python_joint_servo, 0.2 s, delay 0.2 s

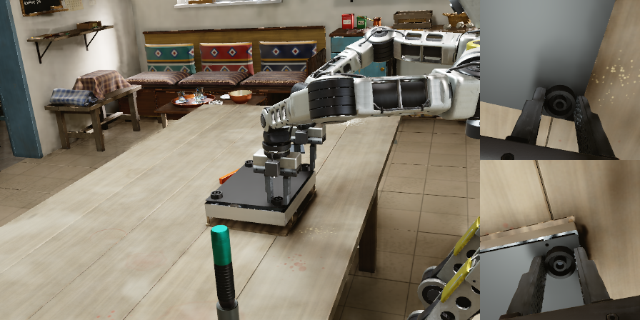R joints 96 5 -117 69 105 -68 -35, 504 -6 92, 2 0 -100, -100 -9 -2, 31. L joints 98 43 -116 92 -86 68 -38, 484 233 91, 2 0 -100, -100 -9 -2, 32. Torso joints 386. Base. Camera -32 1333 647, 46 -82 -34, -88 -46 -7
right.servo_j([1.681, 0.081, -2.038, 1.208, 1.830, -1.181, -0.604])
right.gripper.move(0.031)
left.servo_j([1.708, 0.756, -2.031, 1.602, -1.496, 1.187, -0.672])
left.gripper.move(0.032)
torso.move(0.386)
base.move(0.000, 0.000, 0.000)

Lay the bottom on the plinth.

right.servo_j([1.669, 0.089, -2.046, 1.226, 1.803, -1.148, -0.593])
right.gripper.move(0.000)
left.servo_j([1.696, 0.758, -2.038, 1.612, -1.523, 1.164, -0.646])
left.gripper.move(0.021)
